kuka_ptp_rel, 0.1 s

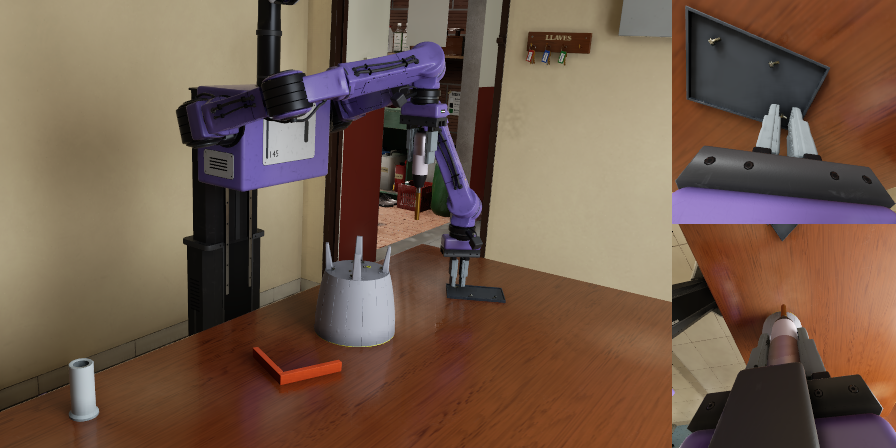R joints 107 8 95 74 59 126 112, 499 35 377, 1 -1 -100, 100 2 1, 35. L joints 115 -6 -6 91 26 -30 125, 510 251 25, 0 0 -100, -75 -66 0, 15. Torso joints 772. Base. Camera 1288 -1297 619, -59 77 -26, 79 62 4

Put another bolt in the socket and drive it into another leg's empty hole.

R: GRIP(24.9)
L: PTP_REL {A1 -0.17, A2 0.00, A3 0.00, A4 -0.11, A5 0.00, A6 0.07, A7 -0.02}
